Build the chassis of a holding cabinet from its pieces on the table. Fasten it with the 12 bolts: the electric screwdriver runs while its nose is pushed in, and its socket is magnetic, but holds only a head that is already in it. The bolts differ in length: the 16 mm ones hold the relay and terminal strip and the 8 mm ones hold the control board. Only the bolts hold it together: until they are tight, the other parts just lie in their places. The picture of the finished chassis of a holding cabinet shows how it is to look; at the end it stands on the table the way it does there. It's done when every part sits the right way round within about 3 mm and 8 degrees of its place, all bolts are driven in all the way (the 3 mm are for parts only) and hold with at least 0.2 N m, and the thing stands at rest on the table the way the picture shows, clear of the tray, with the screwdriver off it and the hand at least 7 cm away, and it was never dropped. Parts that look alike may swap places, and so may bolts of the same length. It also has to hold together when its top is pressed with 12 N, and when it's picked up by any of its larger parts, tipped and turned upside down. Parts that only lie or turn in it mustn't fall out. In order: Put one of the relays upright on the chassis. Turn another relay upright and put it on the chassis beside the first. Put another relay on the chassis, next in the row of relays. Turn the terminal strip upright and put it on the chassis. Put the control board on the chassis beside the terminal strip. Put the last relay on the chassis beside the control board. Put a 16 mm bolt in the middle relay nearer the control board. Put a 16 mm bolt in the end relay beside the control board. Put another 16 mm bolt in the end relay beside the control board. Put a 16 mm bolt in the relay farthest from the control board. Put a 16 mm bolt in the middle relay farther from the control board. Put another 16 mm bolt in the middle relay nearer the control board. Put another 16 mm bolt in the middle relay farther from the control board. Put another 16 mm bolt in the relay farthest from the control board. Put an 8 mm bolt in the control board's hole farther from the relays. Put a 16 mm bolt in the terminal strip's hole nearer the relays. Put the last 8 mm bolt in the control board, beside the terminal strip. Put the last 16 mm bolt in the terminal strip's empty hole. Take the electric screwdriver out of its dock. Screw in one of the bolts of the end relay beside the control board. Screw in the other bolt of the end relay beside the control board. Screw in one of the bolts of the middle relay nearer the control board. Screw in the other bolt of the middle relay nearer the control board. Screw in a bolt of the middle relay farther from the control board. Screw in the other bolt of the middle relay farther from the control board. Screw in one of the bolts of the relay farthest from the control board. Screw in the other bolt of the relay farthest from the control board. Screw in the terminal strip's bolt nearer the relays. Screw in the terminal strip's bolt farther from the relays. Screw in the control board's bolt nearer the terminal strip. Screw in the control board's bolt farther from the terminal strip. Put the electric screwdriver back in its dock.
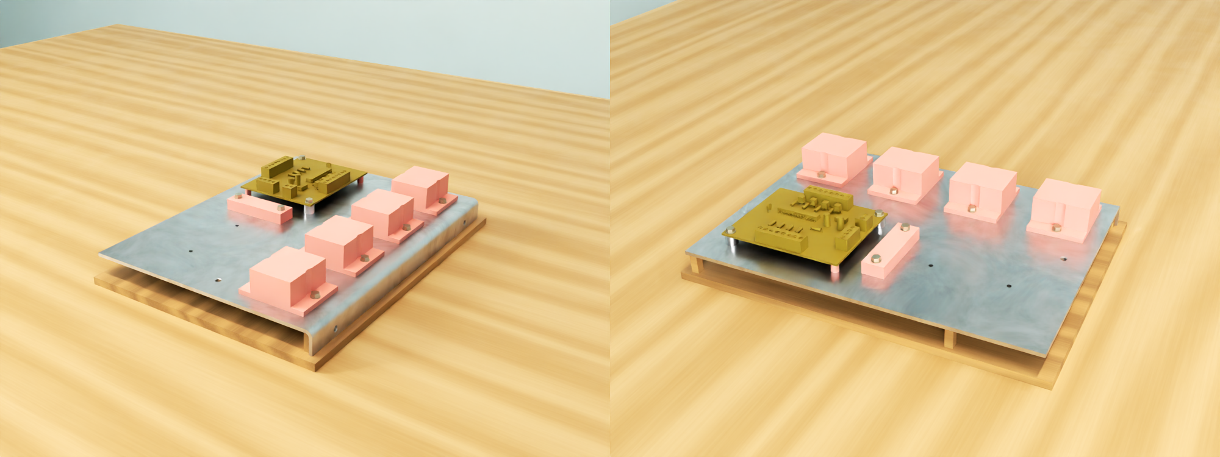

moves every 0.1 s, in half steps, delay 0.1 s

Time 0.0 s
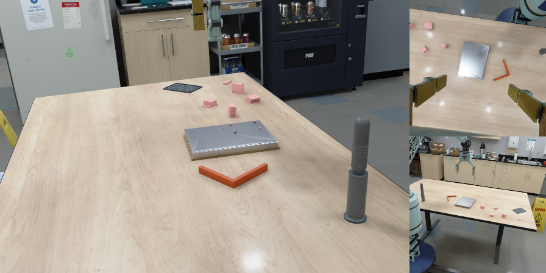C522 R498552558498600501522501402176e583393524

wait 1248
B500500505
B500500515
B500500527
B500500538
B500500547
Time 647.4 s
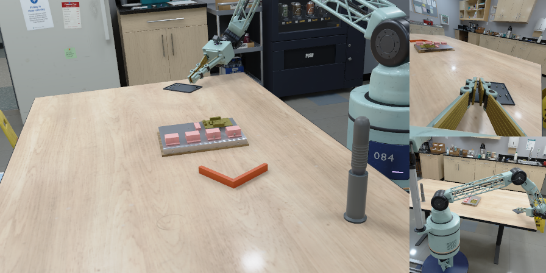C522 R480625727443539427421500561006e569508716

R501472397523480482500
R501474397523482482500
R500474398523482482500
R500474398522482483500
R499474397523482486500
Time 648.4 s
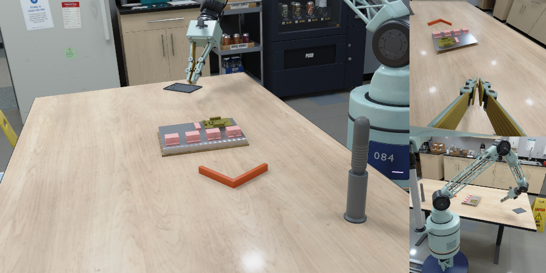C522 R481612675474575439408500539006e558460671

R503486395524484489500
R503488395525484490500
R501486397524484492500
R500488396523484493500
R501490397523484493500
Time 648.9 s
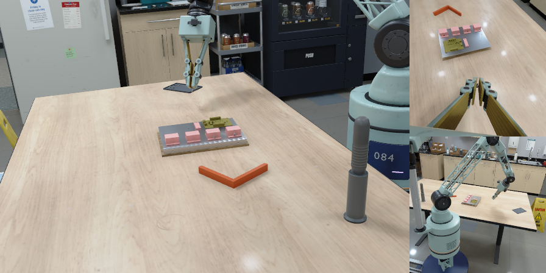C522 R481609649487588455404499527006e557445644

R503494395523486493500
R503496395522486495500
R504500393522486495500
R504500393524484496500
R503502395523484498500
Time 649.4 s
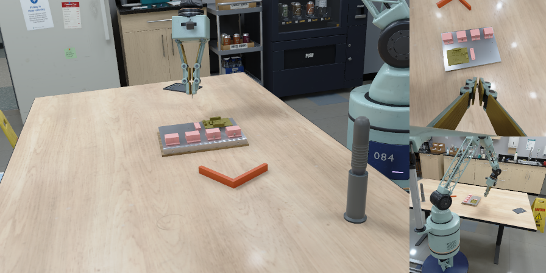C522 R482608622496596473401500514006e557435618

R504502396523486498500
R504504396522486499500
R503504395522486499500
R503504395523486501500
R503508395523486501500
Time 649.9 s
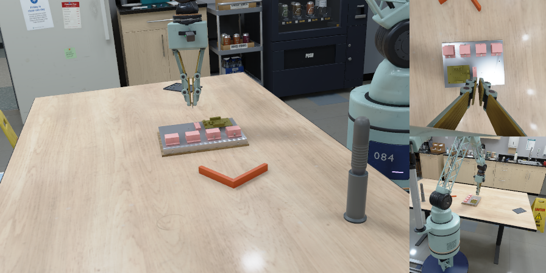C522 R483608594499600494400499501006e557431593

R504510396521486501500
R505510399521486501500
R507512403518486502500
R506516404518486505500
R505530425515488502500
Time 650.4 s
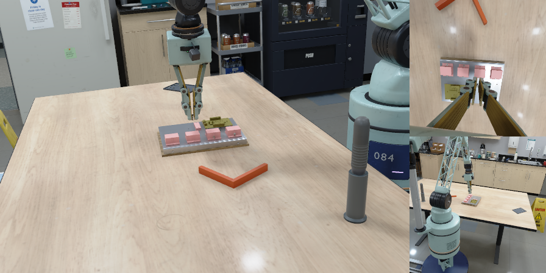C522 R484611568498599514401499489006e557433569

R504546453
R502550482500498500500
R500538496
R499522502
hold
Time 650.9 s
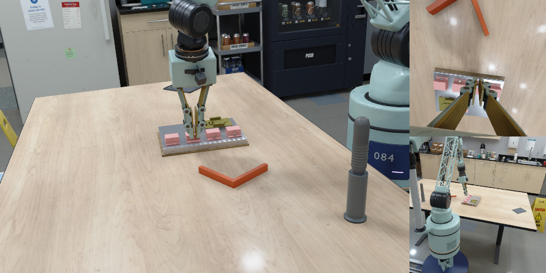C522 R484620557496597522401499483006e551439557

hold
hold
hold
hold
R500500500503500499500
hold
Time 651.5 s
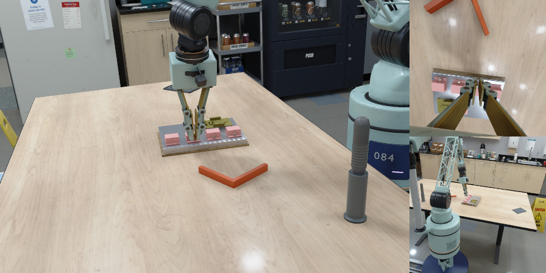C522 R484621557495598521401499483006e550439557

hold
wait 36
R499502502
R499506502
R499506502
R499506502
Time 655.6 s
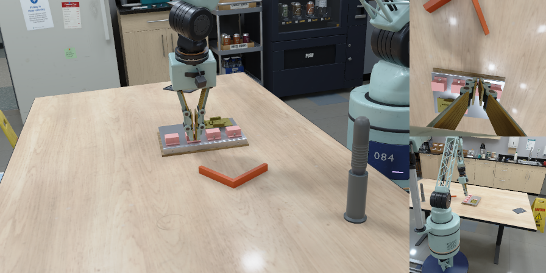C522 R484622557496597522401499483006e549439557

R499504502
R500504500
hold
R500502500
hold
